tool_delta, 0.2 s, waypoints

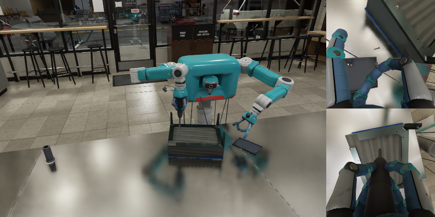R 82 539 1079, 0 100 0, 87 0 49, 25, tips 0 -19 122, 18 0 122, 0 19 122, -19 0 122. L 430 690 1059, -58 81 -13, -81 -58 -1, 0, tips 0 4 111, 75 0 122, 0 -5 110, -83 0 119. Base. Camera 793, -1 45 89, 100 3 0

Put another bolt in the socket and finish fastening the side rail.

R500500499500500500485t500525485i466503475m499463471r534503476 L500503496494499517500t500496497i500500500m500506495r498500499 B500500500
